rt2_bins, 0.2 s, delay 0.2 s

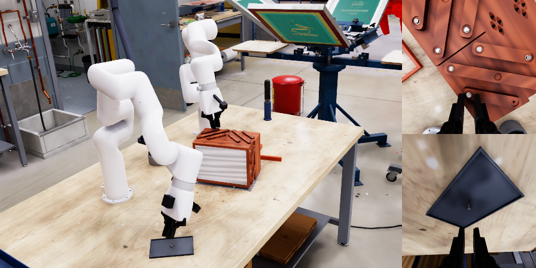R 476 -471 72, -8 -46 -88, 98 -18 0, 12. L 288 79 229, 19 -3 -98, -34 -94 -3, 14. Camera 1299 -1315 907, -57 73 -39, 80 59 -7

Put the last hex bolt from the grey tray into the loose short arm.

0 128 128 128 128 128 128 220 128 130 137 128 128 130 214
